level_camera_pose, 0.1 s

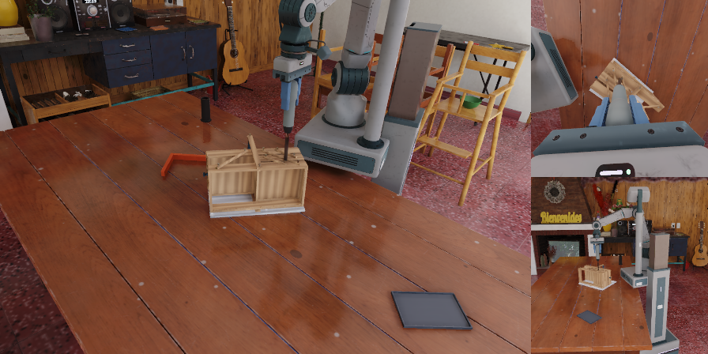R 79 346 950, 0 100 0, -58 0 -81, 35. Base. Camera 679, 2 52 85, 100 -4 0
R520586487500600500442500419035 B500500500

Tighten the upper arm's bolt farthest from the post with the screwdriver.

R520586487500600500442500418000
